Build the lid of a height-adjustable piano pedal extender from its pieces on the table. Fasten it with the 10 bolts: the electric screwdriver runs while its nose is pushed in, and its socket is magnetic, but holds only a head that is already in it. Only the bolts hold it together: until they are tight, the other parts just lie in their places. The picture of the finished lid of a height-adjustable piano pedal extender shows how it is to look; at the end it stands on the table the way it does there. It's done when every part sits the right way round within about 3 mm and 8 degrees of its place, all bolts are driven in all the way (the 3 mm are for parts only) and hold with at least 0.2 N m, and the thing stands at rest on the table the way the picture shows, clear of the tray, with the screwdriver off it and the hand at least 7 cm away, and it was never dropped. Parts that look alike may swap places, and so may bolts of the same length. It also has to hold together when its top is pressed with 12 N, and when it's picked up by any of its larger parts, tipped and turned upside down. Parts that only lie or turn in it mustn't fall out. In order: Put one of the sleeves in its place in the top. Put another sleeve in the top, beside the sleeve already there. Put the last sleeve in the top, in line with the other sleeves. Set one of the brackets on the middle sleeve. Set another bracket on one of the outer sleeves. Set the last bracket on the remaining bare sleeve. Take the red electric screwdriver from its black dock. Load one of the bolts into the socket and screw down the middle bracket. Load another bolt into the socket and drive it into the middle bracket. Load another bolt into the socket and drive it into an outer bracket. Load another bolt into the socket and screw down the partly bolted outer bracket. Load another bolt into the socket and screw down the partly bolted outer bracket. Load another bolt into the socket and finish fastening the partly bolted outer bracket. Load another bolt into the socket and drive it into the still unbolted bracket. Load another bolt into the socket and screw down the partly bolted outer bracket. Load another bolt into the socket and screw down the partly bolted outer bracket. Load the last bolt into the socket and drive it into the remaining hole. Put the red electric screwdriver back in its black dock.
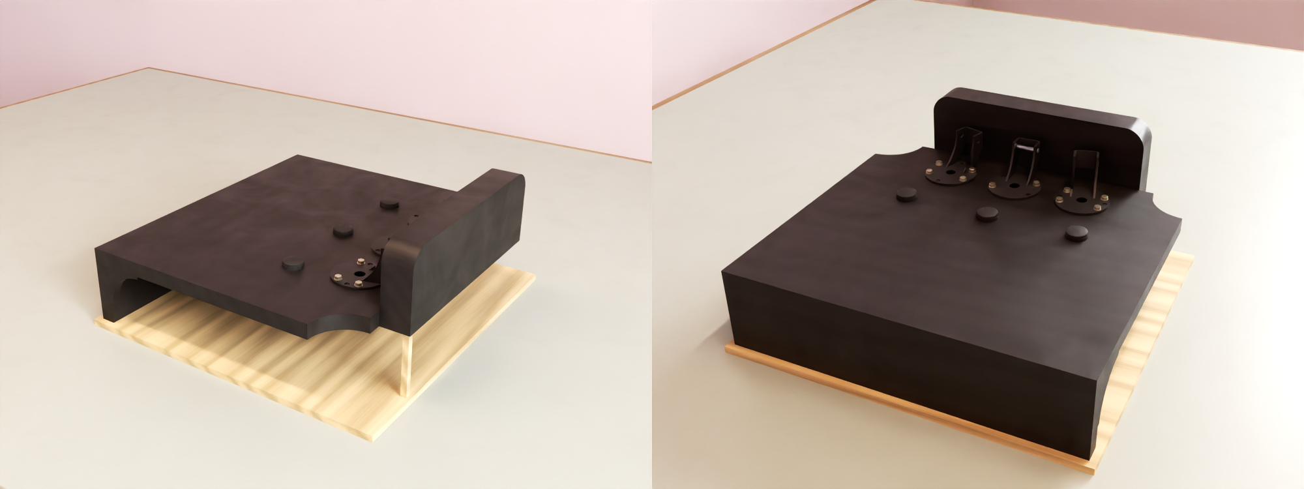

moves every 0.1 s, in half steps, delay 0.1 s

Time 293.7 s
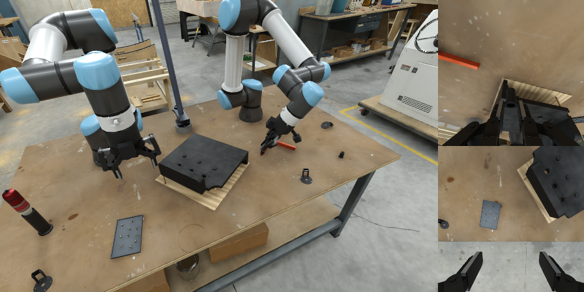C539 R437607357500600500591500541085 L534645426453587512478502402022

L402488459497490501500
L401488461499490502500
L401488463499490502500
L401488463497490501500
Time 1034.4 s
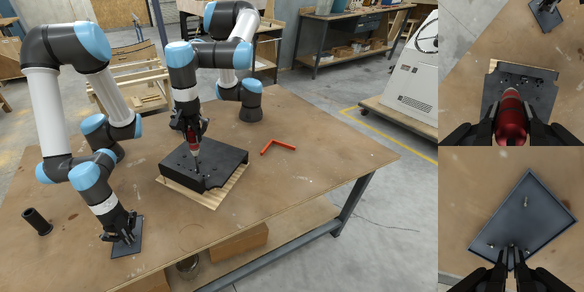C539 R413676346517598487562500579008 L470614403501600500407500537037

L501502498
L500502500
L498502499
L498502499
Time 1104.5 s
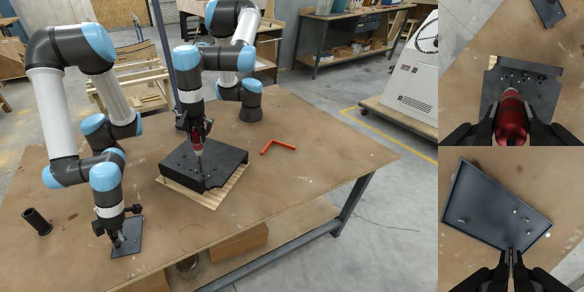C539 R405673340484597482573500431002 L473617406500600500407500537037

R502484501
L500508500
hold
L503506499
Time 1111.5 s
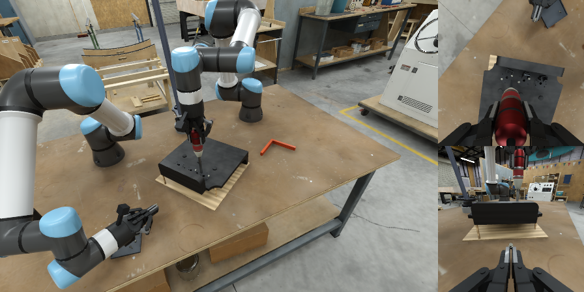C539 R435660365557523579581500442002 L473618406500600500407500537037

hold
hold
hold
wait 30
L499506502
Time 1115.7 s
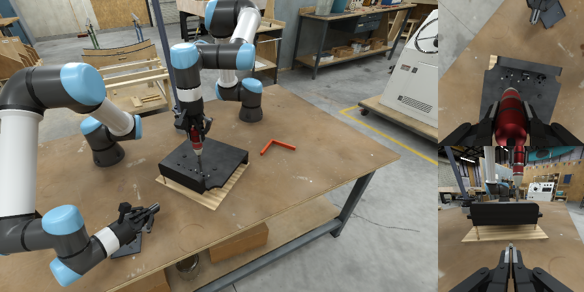C539 R435660365557523579581500442002 L473615406500600500407500537037

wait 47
L502490501
L502476501
L499460497499502502500
L492450491500504500500
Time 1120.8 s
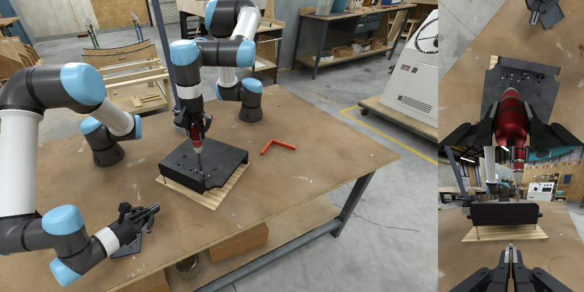C539 R435660365557523579581500442002 L473611406500600500407500538037

L482440479500512500500
L464434461500522500500
L452436446500528500500
L443446441500532500500
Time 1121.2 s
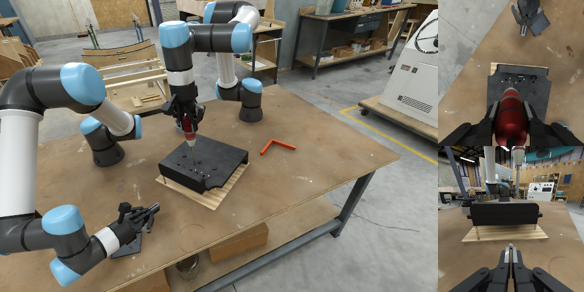C539 R435660365557523579581500442002 L466598399500600500414500551037

L440462440500536500500
L440480440500536500500
L444502440502534501500
L447520438500534500500
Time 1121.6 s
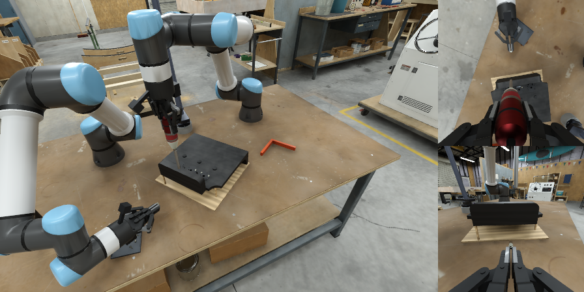C539 R435660365557523579581500442002 L453593386500600500430500572037

L449540439499534502500
L447556445499532502500
L452560453500526500500
L464556463500518500500
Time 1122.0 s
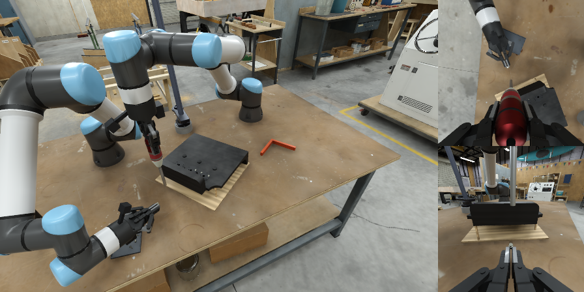C539 R435660365557523579581500442002 L442604374500600501449499586037

L479544474497510501500
L490532484
L497518491500502500500
L499506496
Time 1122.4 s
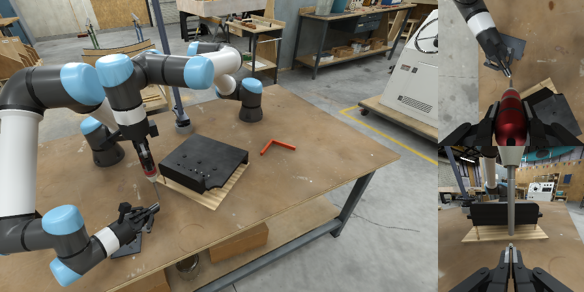C539 R435660365557523579581500442002 L439612370500600500453500588037

hold
R500500500
hold
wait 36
R500500500501500498508
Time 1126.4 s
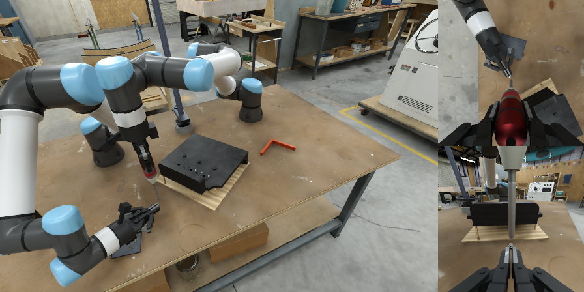C539 R435660365557523579581500442002 L439612370500600500453499588037

R502500501503500497500
R505500504508500496500
R506500506511500493500
R506502508516500489500
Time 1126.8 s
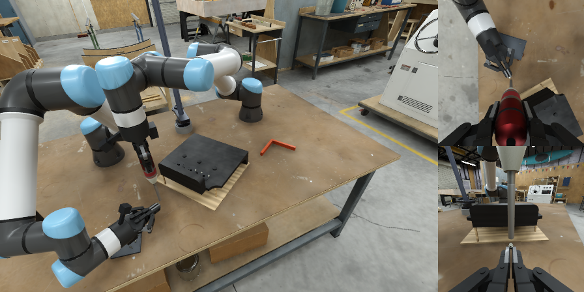C539 R436660366558518580581500442003 L439612370500600500453499588037

R504502508519500487500
R504504506517500487500
R505502504514500490500
R503500503511500493500
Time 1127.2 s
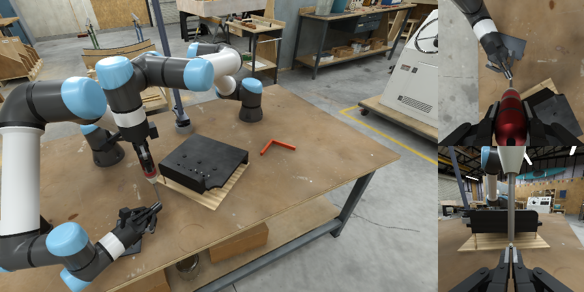C539 R437660367558503581581500442003 L439612370500600500453499588037

R501500503
R501498503503500499500
hold
R500498500
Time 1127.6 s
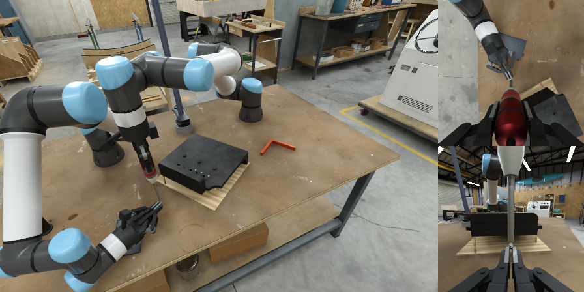C539 R438660368558500581581501442003 L439612370500600500453499588037

R498496499
R498496499
R500494500
R502492501
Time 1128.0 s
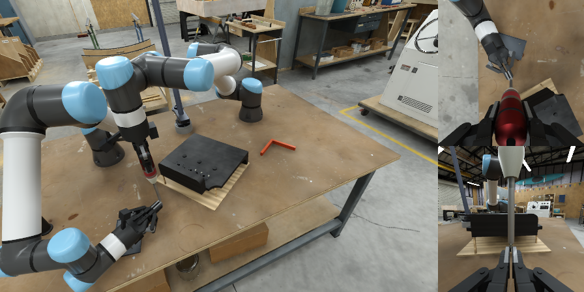C539 R437659368559500581581501441003 L439612370500600500453499588037

hold
R500496500
hold
hold
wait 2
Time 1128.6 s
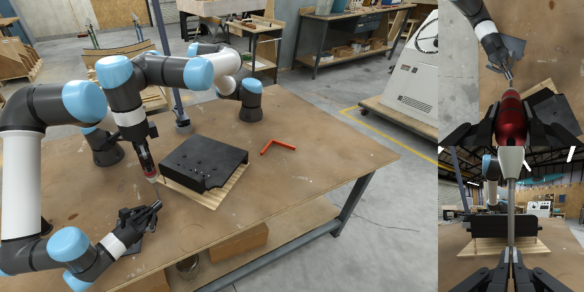C539 R437658368558500581581500442003 L439612370500600500453500588037

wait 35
R500498500500500500506
R504498501
R508498502
R501498503
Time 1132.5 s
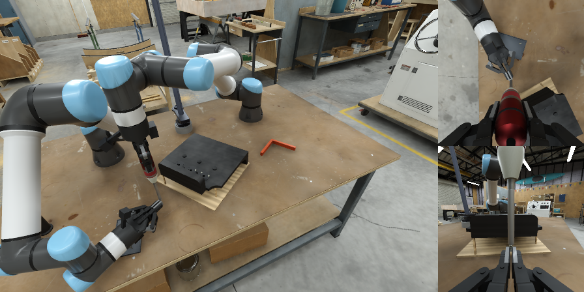C539 R438658368558500581581500442002 L439612370500600500453500588037

R491498501
R489500501
R495500503
R504498501 L502502501500494500500
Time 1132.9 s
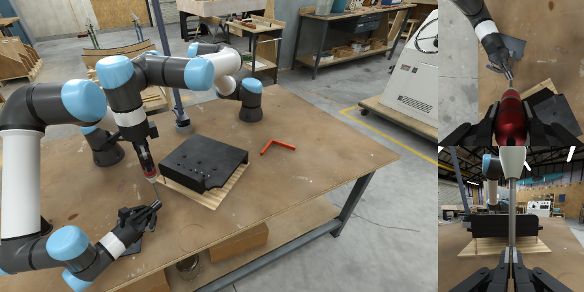C539 R437659368559500581581501441002 L439612370499600501453499588037

R511496497 L500500500498486499500
R509496497 L498500499500470500500
R505496497 L497502501500452500500
R497498497 L499502502501442503500
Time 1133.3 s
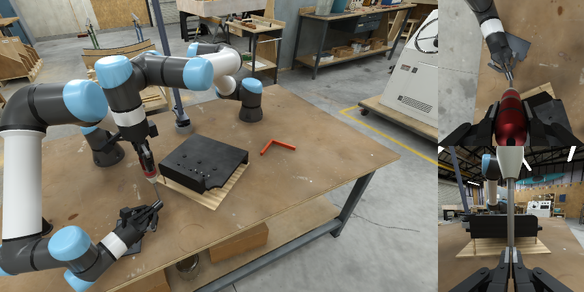C539 R438658368558500581581500442002 L439612370501600500435501576037

R488498498 L499498502501438503500
L499500502501436503500
R500498500 L502500501502434501500
R504498501 L502500501503436499500
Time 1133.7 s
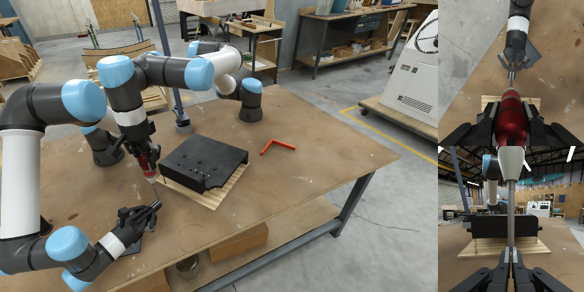C539 R437658368558500581581501442002 L439612370499600499407499537037

L500500500502436501500
L500500500502436501500
R500498500 L500502500501438503500
L498500499499460502500
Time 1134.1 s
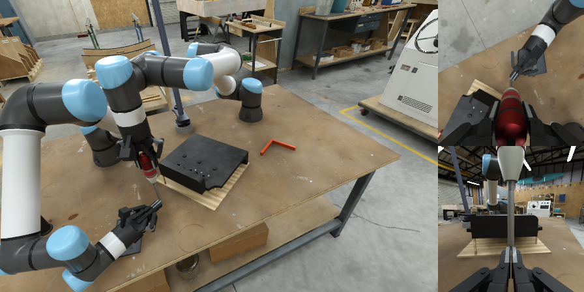C539 R437658368558501581581500442000 L439612370500600500401500489037

R500498500 L498500499499494502500
L498502499499516502500
L498502499499522502500
R499498502 L498500499499520502500
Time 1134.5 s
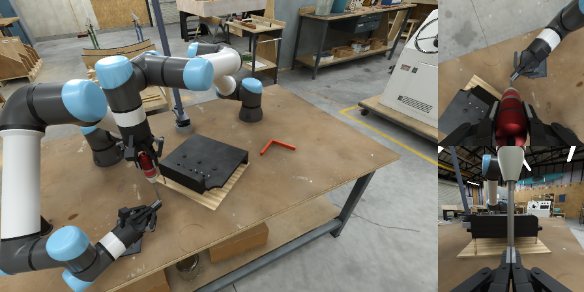C539 R437658368558500581581500442000 L439612370500600500400500493037

L498500499499516502500
L500500500499512502500
R502498501
hold
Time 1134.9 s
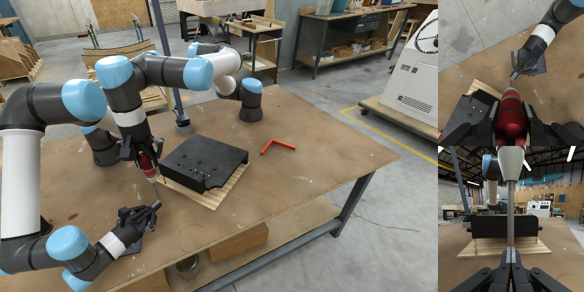C539 R437658368558500581581500442000 L439612370500600500400500502037

hold
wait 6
R502500501501500498514
R502500501501500498503
R497502497
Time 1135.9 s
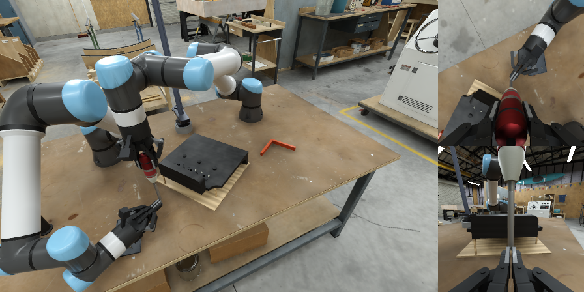C539 R437658368558500581581500442008 L439612370500600500400500502037

R489504488
R485508480
R485508480 L500496500
R488508486
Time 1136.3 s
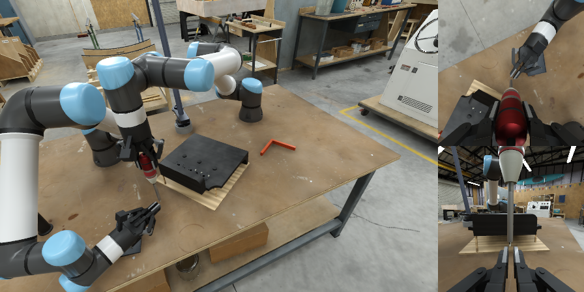C539 R435659365558500581581500442008 L439612370499600500400499502037

R494504492
hold
hold
hold
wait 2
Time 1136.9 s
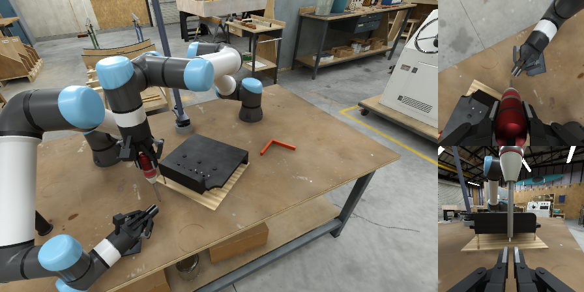C539 R434660363558500581581500442008 L439612370499600500400499502037

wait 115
R500500500500500500505
hold
hold
hold
